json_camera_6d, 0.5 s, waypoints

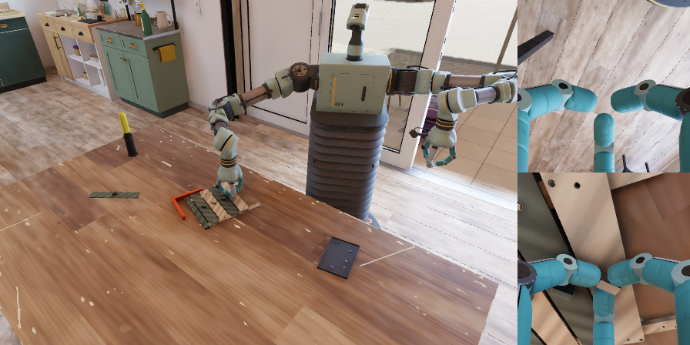R -106 91 1350, 4 83 55, 97 11 -23, 8, tips 0 -12 132, 11 6 132, -10 6 132. L 618 -27 1210, 2 83 56, -28 -53 80, 15, tips 0 15 132, 13 -8 133, -14 -8 133. Base. Camera 844, -3 -83 -56
{"right": {"position": [-0.106, 0.091, 1.350], "rotation": [0.258, -0.543, 0.799, 0.965, 0.113, -0.235], "gripper": 0.008, "thumb": [0.000, -0.012, 0.132], "index": [0.011, 0.006, 0.132], "middle": [-0.010, 0.006, 0.132]}, "left": {"position": [0.618, -0.027, 1.210], "rotation": [-0.959, 0.174, -0.222, -0.281, -0.530, 0.800], "gripper": 0.015, "thumb": [0.000, 0.015, 0.132], "index": [0.013, -0.008, 0.133], "middle": [-0.014, -0.008, 0.133]}, "base": [0.000, 0.000, 0.000]}

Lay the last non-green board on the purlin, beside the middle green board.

{"right": {"position": [-0.106, 0.096, 1.354], "rotation": [0.258, -0.542, 0.799, 0.965, 0.113, -0.235], "gripper": 0.005, "thumb": [0.000, -0.012, 0.132], "index": [0.009, 0.006, 0.131], "middle": [-0.008, 0.005, 0.131]}, "left": {"position": [0.618, -0.027, 1.210], "rotation": [-0.959, 0.174, -0.222, -0.281, -0.530, 0.800], "gripper": 0.015, "thumb": [0.000, 0.015, 0.132], "index": [0.013, -0.008, 0.133], "middle": [-0.014, -0.008, 0.133]}, "base": [0.000, 0.000, 0.000]}
